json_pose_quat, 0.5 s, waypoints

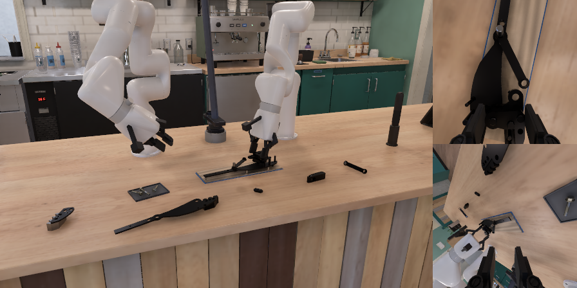R 451 -319 931, -8 73 -68, -47 -63 -62, 28. L 362 54 827, 6 -27 -96, -96 -29 2, 54. Camera 1464 -474 1268, -90 29 -32, 31 95 -1
{"right": {"position": [0.451, -0.319, 0.931], "rotation": [0.376, -0.893, 0.208, 0.132], "gripper": 0.028}, "left": {"position": [0.362, 0.054, 0.827], "rotation": [0.093, 0.797, -0.587, 0.106], "gripper": 0.054}}

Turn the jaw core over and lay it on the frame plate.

{"left": {"position": [0.361, 0.054, 0.820], "rotation": [0.092, 0.797, -0.587, 0.105], "gripper": 0.038}}
